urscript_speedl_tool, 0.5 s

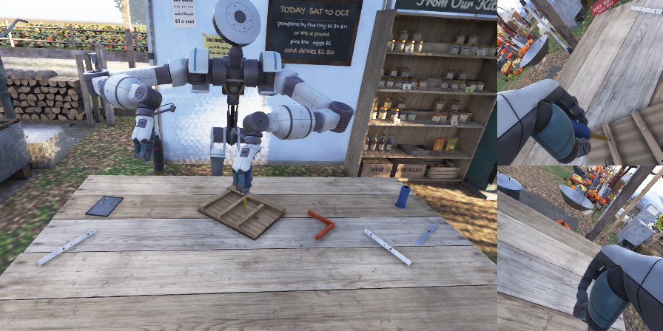R -378 495 1053, 0 100 0, -10 0 -100, 0, tips 24 50 133, 27 67 136, 9 55 88. L 17 564 990, 18 98 4, 41 -11 90, 21, tips 21 -31 153, 33 -74 154, 9 -71 155. Base. Camera 750, 2 43 90, 100 -5 0

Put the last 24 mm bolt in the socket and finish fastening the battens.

speedl(in_tool([0.000, 0.000, 0.000, 0.00, 0.00, 0.00]), a=5) # right
rq_move(255) # right
set_thumb([0.000, 0.000, 0.000]) # right
set_index([0.000, 0.000, 0.000]) # right
set_middle([0.000, 0.000, 0.000]) # right
speedl(in_tool([0.001, 0.002, 0.012, -0.01, -0.01, 0.00]), a=5) # left
rq_move(242) # left
set_thumb([0.000, 0.000, 0.000]) # left
set_index([0.000, 0.000, 0.000]) # left
set_middle([0.000, 0.000, 0.000]) # left
set_base([0.000, 0.000, 0.000])
